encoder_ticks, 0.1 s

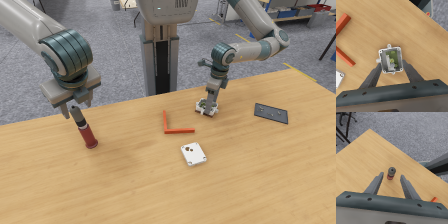R joints 98 54 -113 93 -82 103 8, 515 -457 216, -44 -24 -87, -50 86 1, 62. L joints 51 28 -76 115 56 -98 122, 467 80 40, -1 -1 -100, -66 75 0, 74. Torso joints 759. Base. Camera 994 -313 589, -69 23 -69, 32 95 0
3159,2658,764,3107,1117,3218,2135,62,2626,2362,1180,3351,2691,937,3432,74,759,0,0,2048

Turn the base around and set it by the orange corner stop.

3160,2658,764,3107,1117,3219,2135,62,2660,2354,1182,3371,2728,914,3397,64,758,0,0,2048
